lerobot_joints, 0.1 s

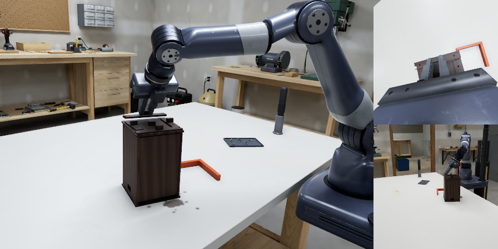R joints -54 46 51 -35 75 81, 514 423 226, 55 -19 -81, -34 -94 0, 17. Torso joints 405. Base. Camera -118 953 436, 64 -71 -29, -73 -68 6
{"j1.pos": -54.5, "j2.pos": 45.7, "j3.pos": 50.8, "j4.pos": -35.1, "j5.pos": 75.2, "j6.pos": 80.9, "grip.pos": 15, "t1.pos": 405.0, "forward.pos": 0.0, "left.pos": 0.0, "turn_left.pos": 0.0}

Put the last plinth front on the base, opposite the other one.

{"j1.pos": -54.4, "j2.pos": 45.2, "j3.pos": 50.3, "j4.pos": -35.0, "j5.pos": 75.9, "j6.pos": 80.3, "grip.pos": 0, "t1.pos": 405.0, "forward.pos": 0.0, "left.pos": 0.0, "turn_left.pos": 0.0}
